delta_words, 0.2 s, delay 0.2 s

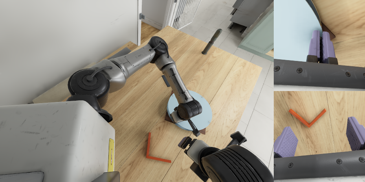R 199 411 -12, 13 98 12, 70 0 -71, 94. L 234 618 162, 0 100 0, -96 0 -28, 5. Base. Camera 685, 0 87 50, 100 0 0

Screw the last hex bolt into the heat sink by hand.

R left 1 near 1 L down 1 near 1 cw 51 close 5 B500500500
